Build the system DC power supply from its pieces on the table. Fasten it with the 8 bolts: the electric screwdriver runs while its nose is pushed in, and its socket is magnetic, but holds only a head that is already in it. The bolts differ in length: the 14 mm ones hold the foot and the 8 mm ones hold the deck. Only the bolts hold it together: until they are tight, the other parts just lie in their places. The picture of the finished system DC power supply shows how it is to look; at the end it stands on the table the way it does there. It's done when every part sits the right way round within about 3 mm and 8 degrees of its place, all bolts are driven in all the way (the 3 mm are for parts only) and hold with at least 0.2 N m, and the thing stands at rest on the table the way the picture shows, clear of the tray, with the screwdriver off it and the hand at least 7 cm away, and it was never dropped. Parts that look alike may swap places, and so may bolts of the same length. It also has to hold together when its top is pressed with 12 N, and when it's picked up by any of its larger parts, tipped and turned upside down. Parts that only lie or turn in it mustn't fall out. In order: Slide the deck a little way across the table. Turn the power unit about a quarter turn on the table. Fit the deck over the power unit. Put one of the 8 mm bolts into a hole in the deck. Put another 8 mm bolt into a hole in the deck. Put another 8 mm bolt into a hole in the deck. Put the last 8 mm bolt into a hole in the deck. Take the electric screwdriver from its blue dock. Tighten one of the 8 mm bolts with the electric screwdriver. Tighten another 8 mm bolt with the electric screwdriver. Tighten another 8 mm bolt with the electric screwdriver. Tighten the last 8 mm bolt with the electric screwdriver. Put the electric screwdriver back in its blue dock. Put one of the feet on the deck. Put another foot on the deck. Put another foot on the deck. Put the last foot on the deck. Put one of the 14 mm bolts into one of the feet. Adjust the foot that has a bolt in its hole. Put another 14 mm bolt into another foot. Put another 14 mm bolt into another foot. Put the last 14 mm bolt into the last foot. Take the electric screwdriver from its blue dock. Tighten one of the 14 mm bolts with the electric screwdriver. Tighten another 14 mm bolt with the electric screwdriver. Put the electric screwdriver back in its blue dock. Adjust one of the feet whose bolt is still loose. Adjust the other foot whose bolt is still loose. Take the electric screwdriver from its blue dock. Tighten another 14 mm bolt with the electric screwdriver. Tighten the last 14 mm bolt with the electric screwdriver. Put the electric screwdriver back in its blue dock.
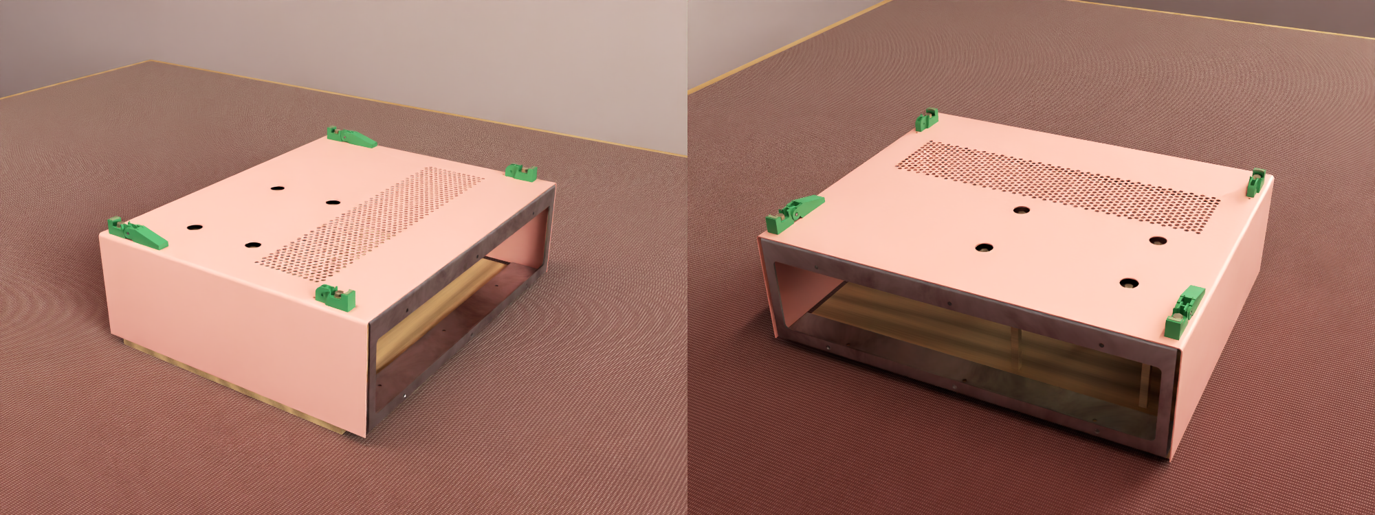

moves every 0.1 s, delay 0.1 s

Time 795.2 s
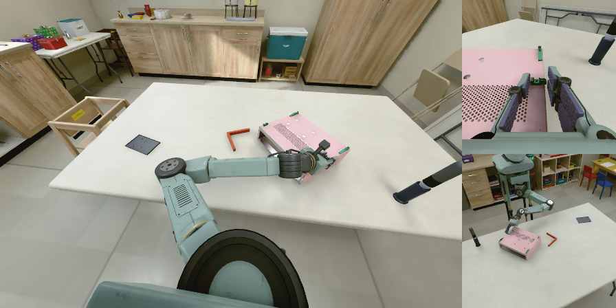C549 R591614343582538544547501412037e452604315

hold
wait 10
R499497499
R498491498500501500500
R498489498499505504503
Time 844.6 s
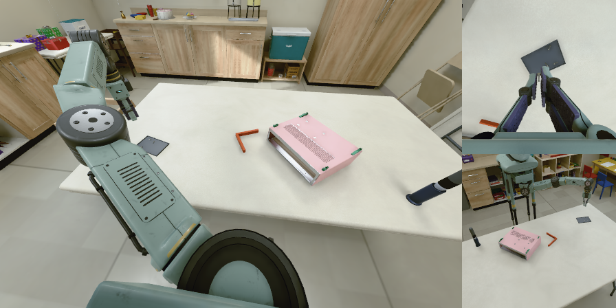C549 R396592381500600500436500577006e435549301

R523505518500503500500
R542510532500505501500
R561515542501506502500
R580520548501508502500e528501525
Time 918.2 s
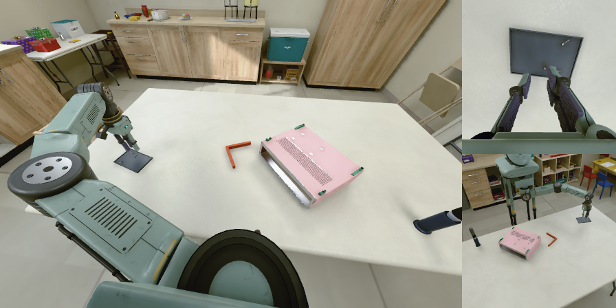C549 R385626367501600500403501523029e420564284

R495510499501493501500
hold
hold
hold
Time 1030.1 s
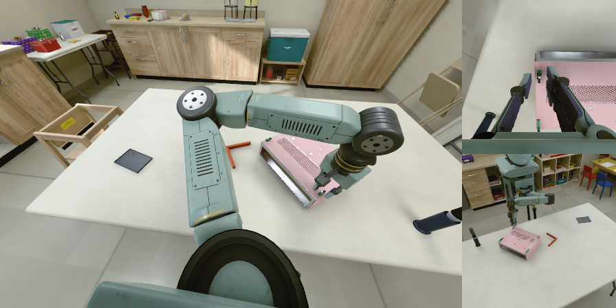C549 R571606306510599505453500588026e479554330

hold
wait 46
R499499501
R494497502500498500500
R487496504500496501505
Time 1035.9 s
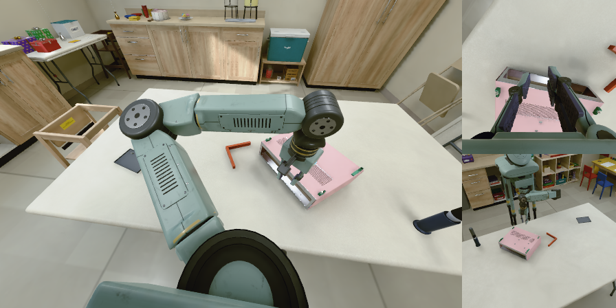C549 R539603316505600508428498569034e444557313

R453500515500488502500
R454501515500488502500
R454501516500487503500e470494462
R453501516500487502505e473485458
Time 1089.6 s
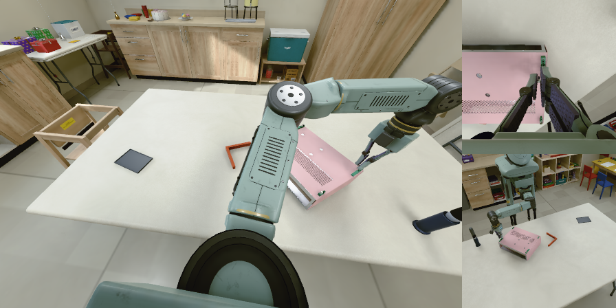C549 R615605331490599494547500412005e531550325

R516505502
R509507502
R503506501
R500503500
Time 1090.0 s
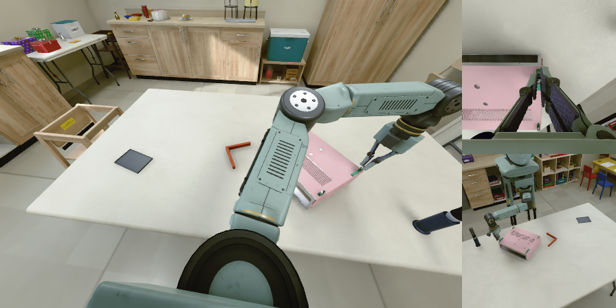C549 R620608331490599495547500412005e536552324

R500501500
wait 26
R499501501
hold
R500502501
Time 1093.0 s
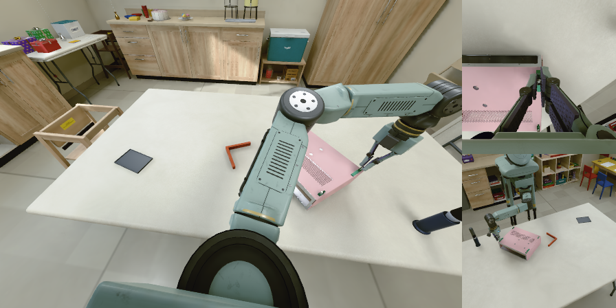C549 R619608331490599495547500412005e536552324

R501503500
R501503500
hold
hold
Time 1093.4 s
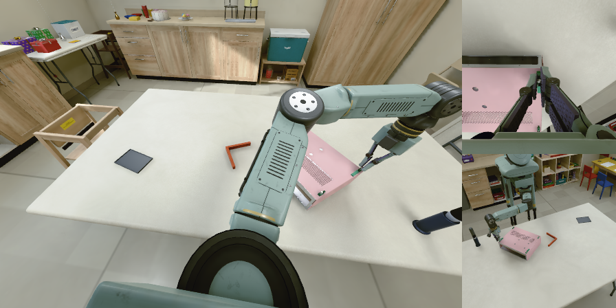C549 R620609332490599495547500412005e536553324

hold
hold
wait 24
R500501500
R500502499
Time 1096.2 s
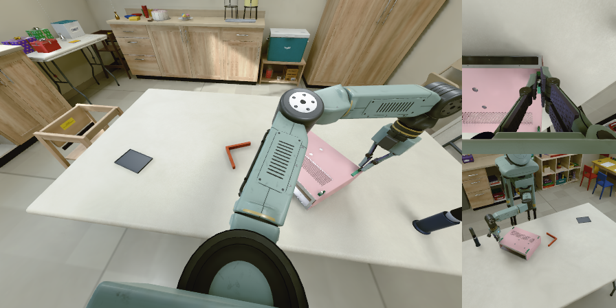C549 R620609332490599495547500412005e536553324

R500502499
R499501499
hold
R500500500
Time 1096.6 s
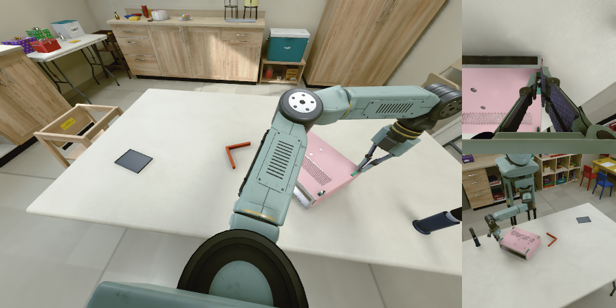C549 R619610331490599495547500412005e536553325

hold
hold
hold
hold
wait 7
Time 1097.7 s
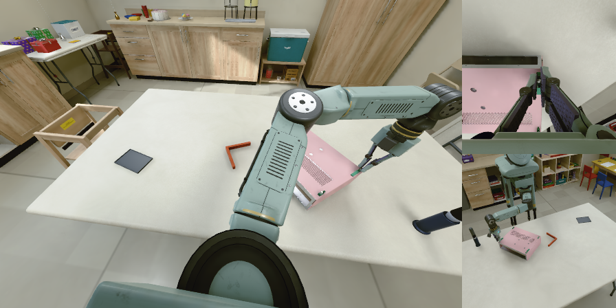C549 R619610331490599495547500412005e536553324

hold
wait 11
R500500500500500500514
R500500500500500500507
hold
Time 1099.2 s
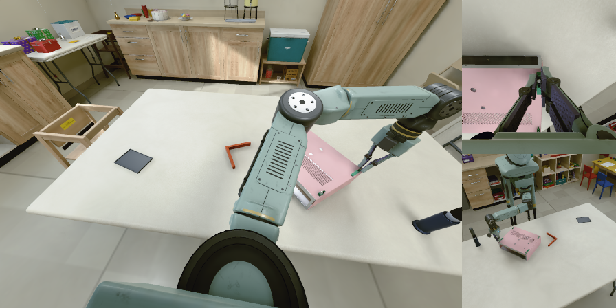C549 R619610331490599495547500412014e536553325

hold
R500499500500500500507
R500497500
R500494500500500500512
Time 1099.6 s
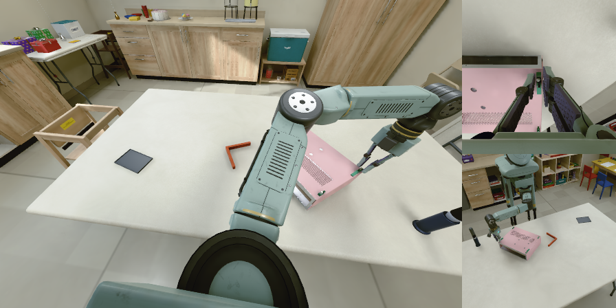C549 R619609331490599495547500412021e536552324

R500492500
R500492500
R500495500
hold
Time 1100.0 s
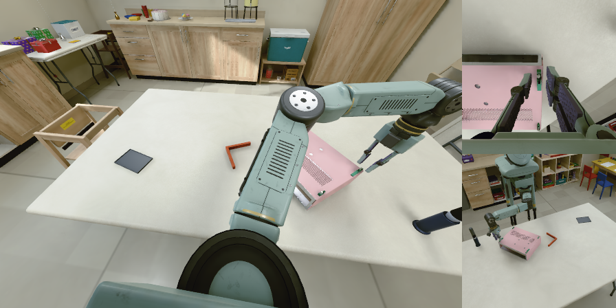C549 R619606331490599495547500412026e536551324

hold
hold
hold
hold
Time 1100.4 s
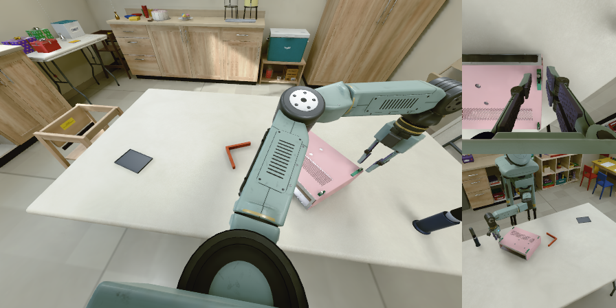C549 R619606331490599495547500412026e536551324

hold
hold
hold
hold
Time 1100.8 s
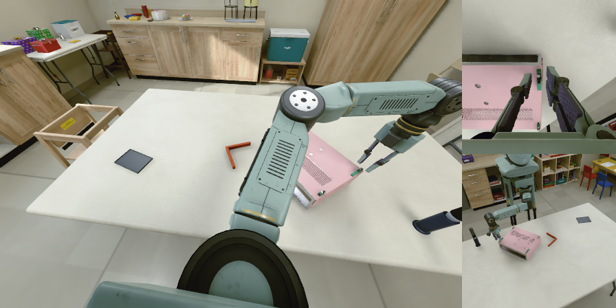C549 R619606331490599495547500412026e536551324

hold
hold
hold
hold
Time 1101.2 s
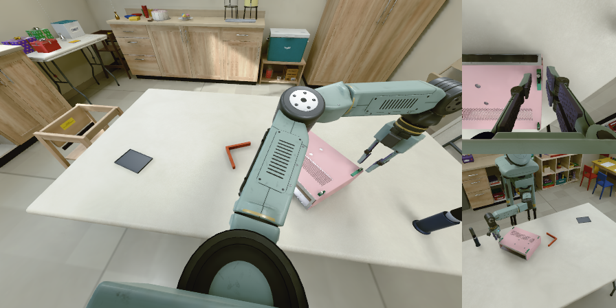C549 R619606331490599495547500412026e536551324

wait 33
R500500499
R496500497
R490500493
R483500489
R476500484
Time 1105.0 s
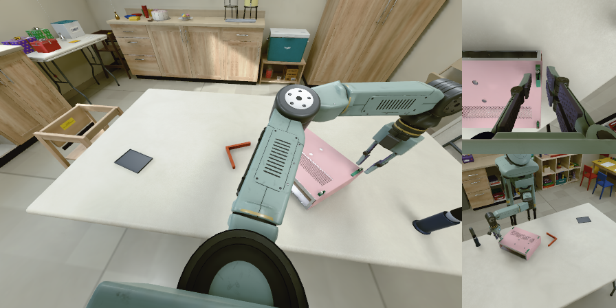C549 R615606328490599495547500412026e531550326

R471500480
R468500477
R472500479
R475500482
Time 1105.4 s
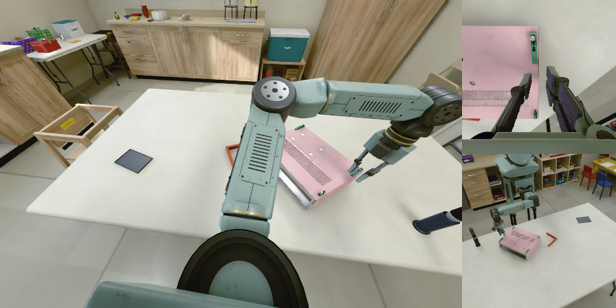C549 R602607319490599495547500412026e518547328

R483500487
R489500492
R495500497
hold
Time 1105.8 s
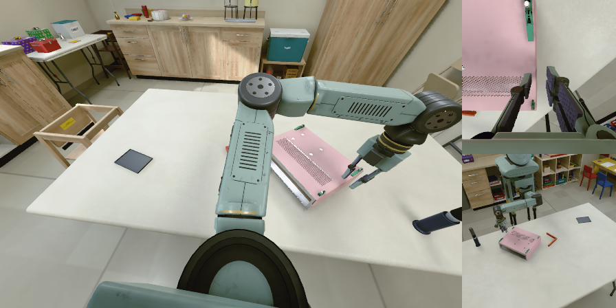C549 R597606315490599495547500412026e513546329

hold
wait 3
B498498500
B491493500
B480485500
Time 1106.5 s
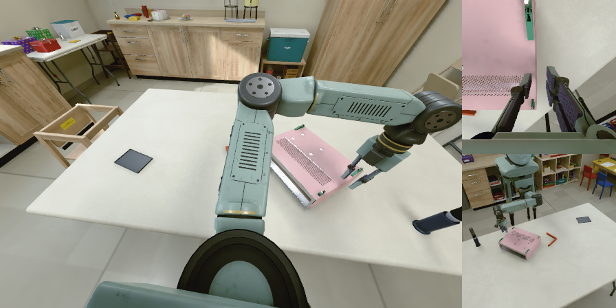C550 R597606315490599494547500412026e514546328

R501499498 B469477500
B461470500
B455466500
B452464500
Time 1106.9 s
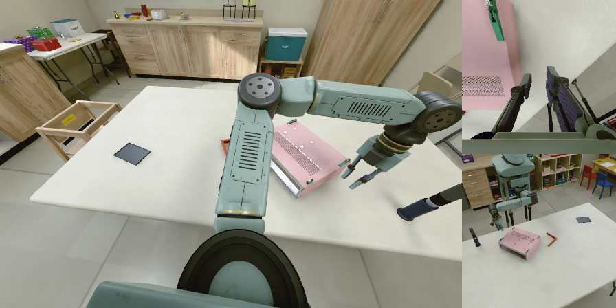C549 R597606315490599494547500412026e515546326

B453465500
B457467500
B462471500
B469476500
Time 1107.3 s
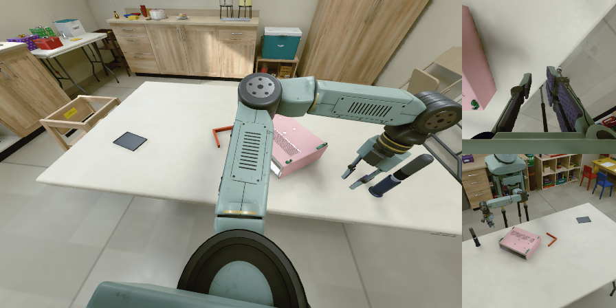C549 R597606315490599495547500412026e515546327

B479484500
B490493500
hold
hold
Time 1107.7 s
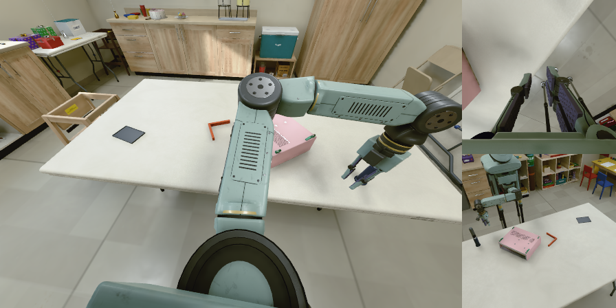C549 R597606315490599495547500412026e513546329

hold
hold
hold
hold
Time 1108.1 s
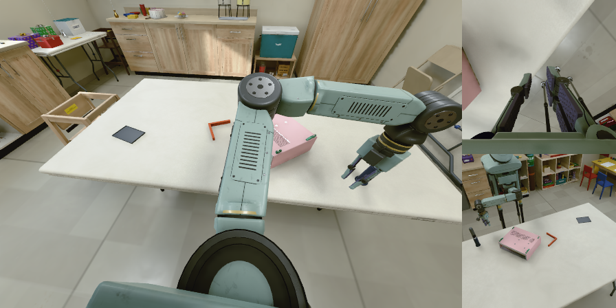C549 R597606315490599495547500412026e513546329

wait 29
R501497500500500500505
R503492501500499500500
R506483503501497499505
R509474505501496499500
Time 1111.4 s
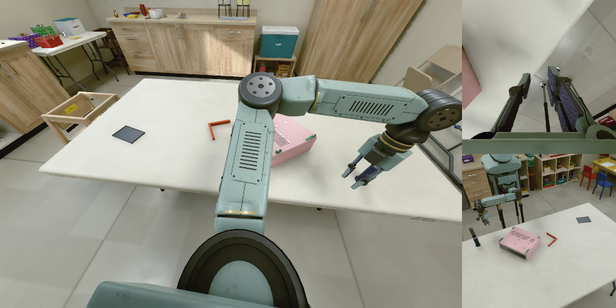C549 R598604315490599495548500412032e514544328

R511467506501495499506
R514461508501494498500
R518459509501494498507
R522460511501493498500
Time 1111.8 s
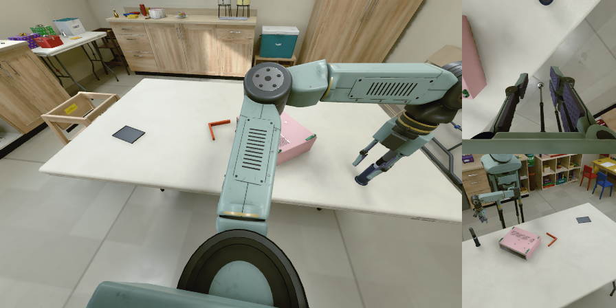C549 R603588319493600495555500417040e519538324

R527465513502493498506
R534473516502493498500
R539484518502493498504
R542494521502493498500
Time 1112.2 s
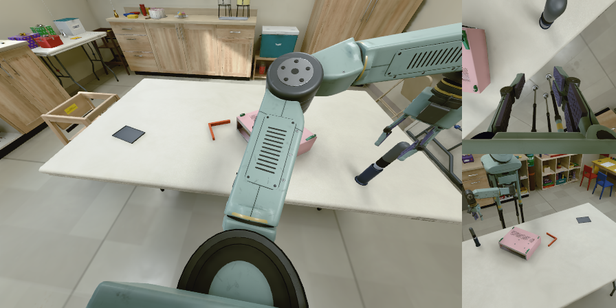C549 R617574325496600497564500423051e534535318

R540501520502494498500
R536504518503494498500
R528506514503495498500
R518508509
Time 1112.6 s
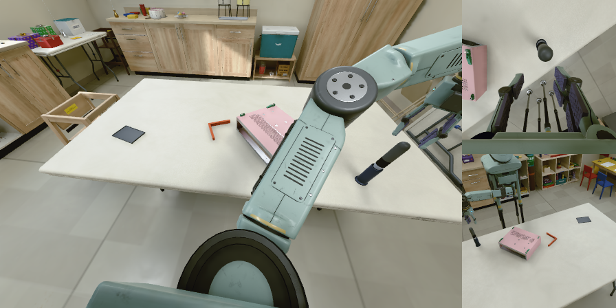C549 R633574333499600498571500429053e551539309

R509508505502499499505
R503505502
R501502501
R500500501500500500497
